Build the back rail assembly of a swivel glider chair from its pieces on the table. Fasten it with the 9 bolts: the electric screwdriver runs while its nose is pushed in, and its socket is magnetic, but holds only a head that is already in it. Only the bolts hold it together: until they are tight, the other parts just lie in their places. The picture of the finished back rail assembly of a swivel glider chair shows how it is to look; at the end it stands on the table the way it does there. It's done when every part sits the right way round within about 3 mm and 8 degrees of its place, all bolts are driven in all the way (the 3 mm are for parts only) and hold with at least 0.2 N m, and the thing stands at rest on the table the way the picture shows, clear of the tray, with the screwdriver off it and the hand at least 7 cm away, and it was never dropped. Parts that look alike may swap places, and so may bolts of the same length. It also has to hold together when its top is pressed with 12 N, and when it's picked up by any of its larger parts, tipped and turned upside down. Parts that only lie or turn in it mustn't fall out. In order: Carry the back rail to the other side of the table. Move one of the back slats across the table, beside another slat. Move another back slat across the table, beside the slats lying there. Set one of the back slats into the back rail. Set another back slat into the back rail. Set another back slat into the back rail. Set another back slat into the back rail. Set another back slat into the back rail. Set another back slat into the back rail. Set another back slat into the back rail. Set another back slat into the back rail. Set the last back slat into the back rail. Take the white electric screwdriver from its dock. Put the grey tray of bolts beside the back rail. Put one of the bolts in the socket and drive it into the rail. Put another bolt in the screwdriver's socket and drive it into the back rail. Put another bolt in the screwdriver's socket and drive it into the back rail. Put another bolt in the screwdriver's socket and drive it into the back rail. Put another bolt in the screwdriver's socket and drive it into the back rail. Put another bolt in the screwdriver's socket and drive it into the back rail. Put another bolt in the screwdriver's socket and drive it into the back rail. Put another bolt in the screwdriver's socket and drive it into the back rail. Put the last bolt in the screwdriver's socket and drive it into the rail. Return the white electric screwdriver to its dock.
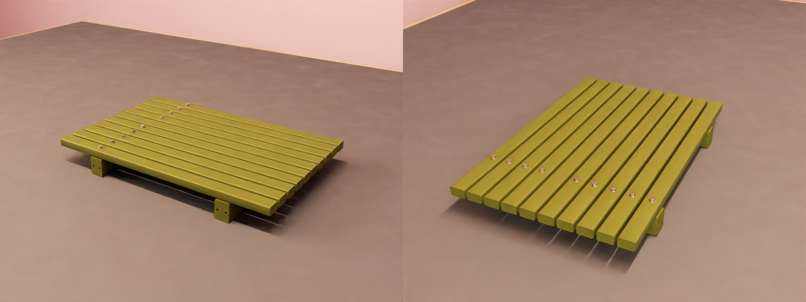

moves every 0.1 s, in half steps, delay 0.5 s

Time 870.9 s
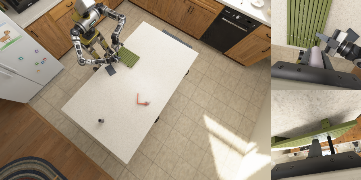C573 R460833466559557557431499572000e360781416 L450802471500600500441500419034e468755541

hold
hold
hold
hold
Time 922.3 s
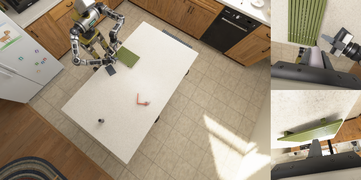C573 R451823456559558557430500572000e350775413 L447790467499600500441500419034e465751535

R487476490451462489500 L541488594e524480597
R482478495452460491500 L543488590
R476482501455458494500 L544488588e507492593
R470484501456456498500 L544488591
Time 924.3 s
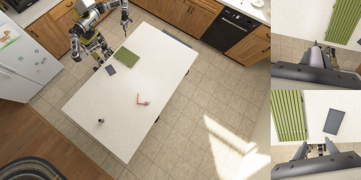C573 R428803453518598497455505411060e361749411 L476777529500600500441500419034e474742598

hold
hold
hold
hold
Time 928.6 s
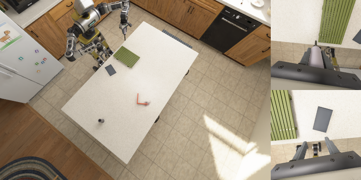C573 R412802444515598491448500415060e339748412 L474777511500600499429499430034e481742577

R486500497500504500500 L492498486 B500500431
R486498497500504500500 L490498487500504500500 B500500427
R484500498500504500500 L492498489 B500500424
R489500500500504500500 L492498491500504500500 B500500421
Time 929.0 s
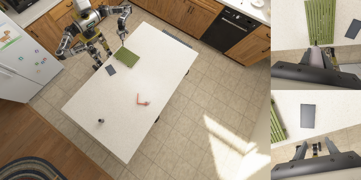C573 R392802435513598488432500427060e314748418 L466777489499600500416499446034e486741552

R490500501 L492498491 B500500419
R492500500500502500500 L493498493500502500500 B500500418
R493500501 L494498497 B500500417
L496498499 B500500416
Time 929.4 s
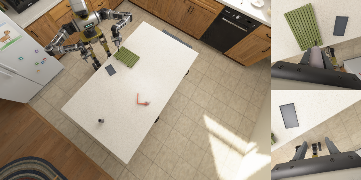C573 R370802432510598486418500443060e293748429 L453777468500600499406500465034e486741529

R497500503 B500500416
R499500501501502501500 B500500417
B500500418
R501498499500500500500 L501498501 B500500419
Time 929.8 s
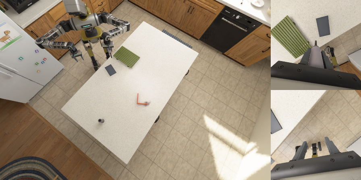C573 R341802433506598483405500467060e266749451 L432777446500600500400500491034e479741497

R503498497 L504498501 B500500421
R504500496500498500500 L506498503 B500500424
R507500496 L508498503500498500500 B500500427
R507500496500496500500 L510498502 B500500430
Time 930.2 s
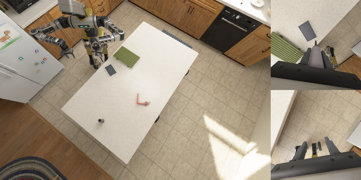C573 R312802444501599483400500497060e244749486 L402777430500600500402500520034e460741462

R507500493 L511498500500498500500 B500500434
R509500492500498500500 L513498502500496500500 B500500438
R510500490500496500500 L516498502500496500500 B500500443
R509500489 L517498500500496500500 B500500448
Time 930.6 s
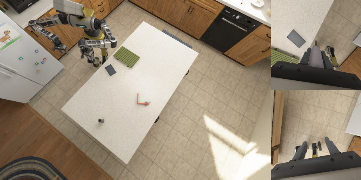C573 R294802456497599483401500517060e237749508 L379777424500600500408500540034e445741446

R510500487500496500500 L518498499500496500500 B500500454
R512500486500494500500 L520498497500496500500 B500500459
R510500485 L520498497500494500500 B500500465
R510500485500496500500 L520498497500494500500 B500500471
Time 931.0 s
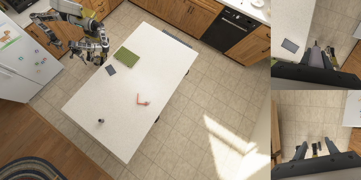C573 R279802472494599484407500537060e234749536 L356777423500600500418500558034e424741429

R510500485499494501500 L520498497500496500500 B500500477
R512498483499494501500 L521498496500494500500 B500500483
R510498482500494500500 L521498496500494500500 B500500490
R510500482500494500500e503492477 L523498495500494500500
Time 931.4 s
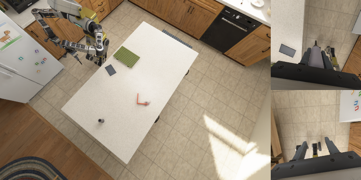C573 R274802480493599485411500545060e235749547 L346777424500600500424500566034e415742424

R512500483500494500500 L523498495500494500500 B503500500
R510500487 L517498497 B508500500
R504502493 L507500499500498500500 B513500500
R500502494500498500500 L501498499 B518500500
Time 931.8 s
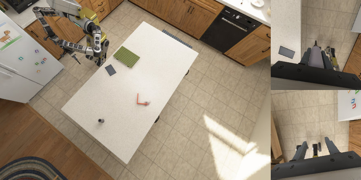C573 R272802483492598484412500548060e237748551 L342777425500600500426500568034e411743421

B523500500
R500500500 B528500500
B532500500
B536500500
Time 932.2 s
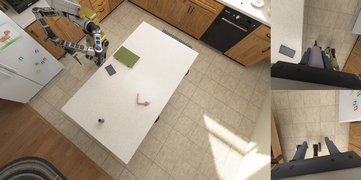C573 R273802479492598484411500545060e236747547 L345777423500600500424500565034e414742420

B541500500
B546500499
B549500499
B553500500
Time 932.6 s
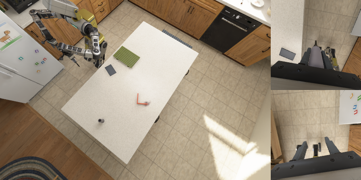C573 R266802469492598484410500544060e228748536 L338777414500600500424500565034e406742409

B556500500
B559500500
B562500500
B565500500
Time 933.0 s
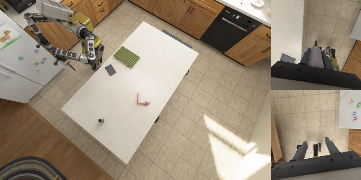C573 R257802457492598484410500544060e220747524 L329777401500600500424500565034e398742398

B567500500
B569500500
B571500499
B572500499
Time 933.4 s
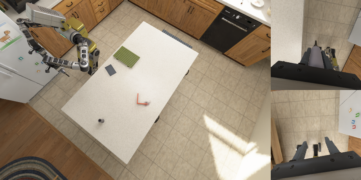C573 R240802434492598484410500545060e201747499 L312777379500600500424500565034e379742373

B573500500
B574500500
B574500500
B573500500
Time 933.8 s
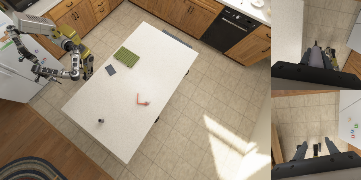C573 R224802413492598484410500545060e188747481 L296777358500600500424500565034e366742355

B573500500
L501498501 B573500499
R499500501 B571500499
B569500500
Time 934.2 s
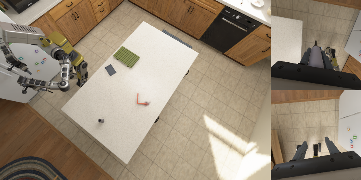C573 R205802388492598484411500545060e168747456 L277777332500600500424500565034e346742329

R501500501 B568500500
R501500499 B566500500
B563500500
B560500500
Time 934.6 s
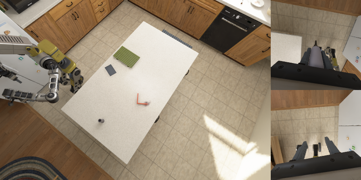C573 R183802358492598484411500545060e144747424 L255777303500600500424500565034e322742296

B558500499
L500498500 B555500499
B551500500
B546500500
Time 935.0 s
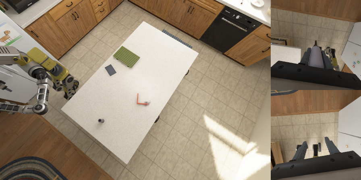C573 R165802335492598484411500545060e127748400 L237777279500600500424500565034e305742273

B542500500
B538500500
B534500500
B529500500
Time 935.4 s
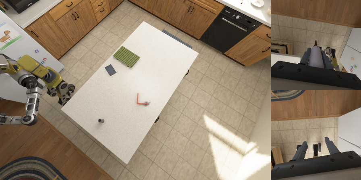C573 R152802317492598484411500545060e116748385 L224777261500600500424500565034e293742258

B524500500
B520500500
B515500500
B510500500
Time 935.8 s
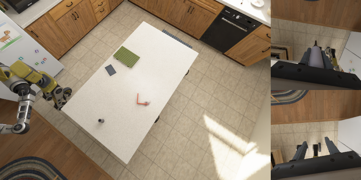C573 R141802302492598484411500545060e104748370 L212777246500600500424500565034e282742243

hold
B502500502
R501500499 L504498501 B505500507
R506500492500498500500 L511498497500496500500 B510500514
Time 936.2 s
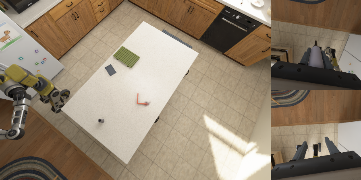C573 R133802292492598484411500545060e097748360 L205777236500600500424500565034e274742233

R509500483501496499500 L518500496500494500500 B514500521
R513500482500494500500 L523498498500494500500 B519500528
R513500482500494500500 L524498499500494500500 B523501535
R513500482500494500500 L523500498501494499500 B527501541
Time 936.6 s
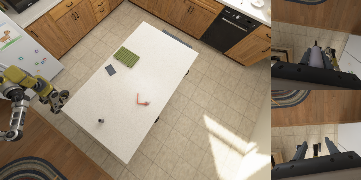C573 R132802291492598484411500545060e096748359 L204777235500600500424500565034e273742232

R514500483500494500500 L523500498501494499500 B531501546
R513500485500494500500 L520498500500494500500 B534501552
R512500486500494500500 L518498502 B538502557
R514500489500494500500 L520498503500496500500 B541503562
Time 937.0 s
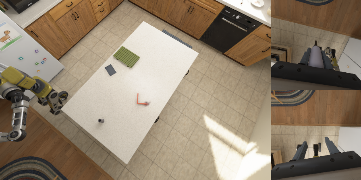C573 R135802276494598483406500535060e092748336 L213777228500600500417500556034e283743232

R513500490500496500500 L518498502500494500500 B544503566
R511500492500496500500 L515498504 B546503570
R510500493 L514498506500496500500 B548503574
R510500493500496500500 L511498506 B550504577
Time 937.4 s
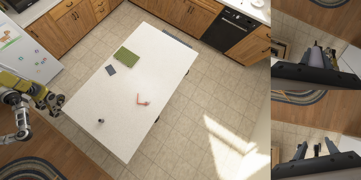C573 R142802249497599483401500516060e089748300 L228777217500600500408500539034e297743232

R511500495 L510498504501496501500 B552504579
R509500497500498500500 L510498504 B553504581
R506500497 L507500504500498500500 B554504583
R504500499500498500500 L504498504 B555504583
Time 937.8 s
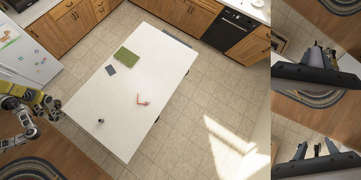C573 R157802216502599483400500492060e094748253 L248777206500600500401500517034e312744236

R503500500 L503498503 B555504583
R501500501 B554504583
B554504582
B553504581
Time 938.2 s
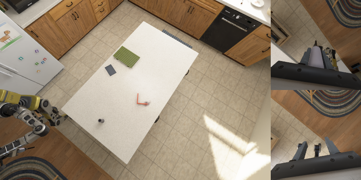C573 R182802184506599484406500466060e112748203 L272777198499600500401499489034e326744244

R497500500 L500500497 B552504579
R494500500499502499500 L499498496 B550504576
R493498498 L496498493500502500500 B547503572
R490500498500502500500 L494498491500504500500 B545503569
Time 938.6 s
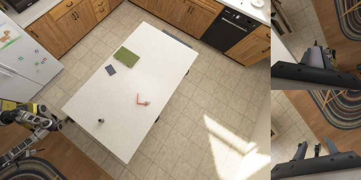C573 R213802158510599486418500443060e140748159 L297777195500600500407500464034e337744253

R490500498500504500500 L494498491 B543502565
R490500498 L497498489500502500500 B540502561
R487500496500504500500 L496498487500504500500 B536502555
R486498494500504500500 L495498486500506500500 B533502550
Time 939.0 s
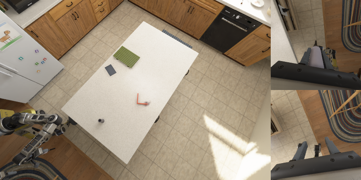C573 R247802142513598489433500425060e174748126 L319777197500600500418500443034e345744262

R486498494500504500500 L496498484 B529501545
R485500493500504500500 L496498482500504500500 B525501539
R483500491500506500500 L495498480500506500500 B521501532
R482500490500506500500e482492498 L495498480499506499500 B517500525
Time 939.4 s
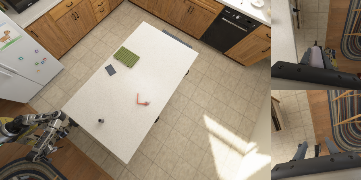C573 R272802135515598491446500416060e198748110 L335777200500600500427500431034e349744268

R482500490500506500500 L496498479499506499500e503494480 B513500519
R480498488499506499500 L496494479500506500500 B508500512
R482498490499506499500 L498494477500506500500 B504500506
R482500490500506500500 L496500479500506500500 B507500501
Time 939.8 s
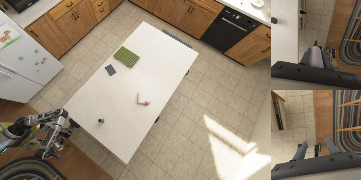C573 R292802131516599493456500410060e224748096 L348777203500600500435500424034e353743272

R485500490 L496498482 B518500500
R492502491500502500500 L500500486500502500500 B533500500
R499502496 B547500500
L501500496 B555500499
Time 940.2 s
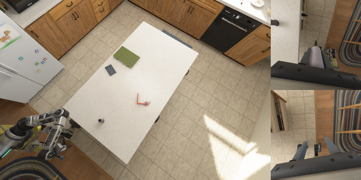C573 R297802128516598493456500410060e229747092 L352777201500600499436500423034e355743271

B558500499
L500498500 B556500500
B549500500
B538500500
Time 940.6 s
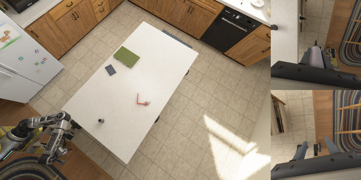C573 R300802122516598492454500411060e231747087 L357777193500600499434500425034e361742262

R499498501500502500500 B524500500
B510500501
R500498503500500500500 L497496506 B501500506
R507498507500496500500 L500496514500498500500 B498500517
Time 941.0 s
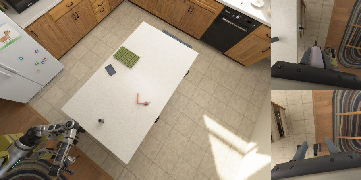C573 R319802107516598492454500411060e250747072 L377777177500600500434500425034e381742247

R520500514500492500500 L504498527500494500500 B499500530
R528500520500490500500 L505500537500492500500 B500500542
R529500522500490500500 L502498540500490500500 B500500551
R525500523499492499500 L501498538500490500500 B500500560
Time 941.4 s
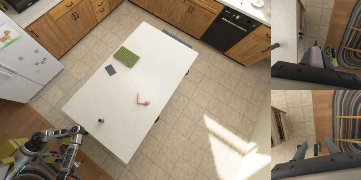C573 R329802099515599492453500412060e261747064 L386777170500600500434500425034e390742240

R522500523499492499500 L500498534500492500500 B501500567
R520500520500492500500 L497498528500492500500 B501500572
R514500514500494500500 L495498521500494500500 B500500575
R505500511500496500500 L496496515500496500500 B500500576
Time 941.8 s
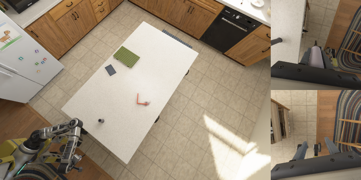C573 R339802107516599494465500406060e274747065 L387777185500600500443500418034e384743254

R501500507 L496496510 B500500574
R501500501 L500498500 B500500571
R499500493500502500500 L503498492501502501500 B500500565
R495500486500504500500 L506498486501504501500 B500500558
